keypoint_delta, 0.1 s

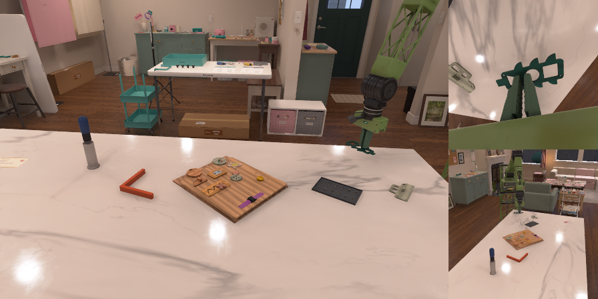R 549 514 1023, 0 100 1, -44 -1 90, 7. Base. Camera 593, 0 45 89, 100 0 0

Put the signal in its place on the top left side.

R500500500497500506503500494 B504498503
